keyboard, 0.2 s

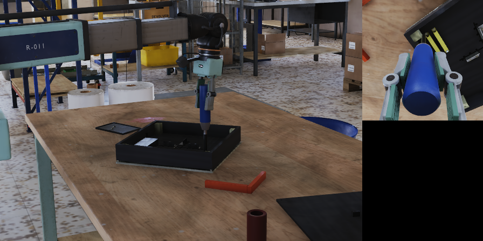R 58 386 1701, -11 99 -8, -61 0 80, 31. Base. Camera 583, -1 25 97, 100 2 0

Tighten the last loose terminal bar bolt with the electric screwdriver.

> x10
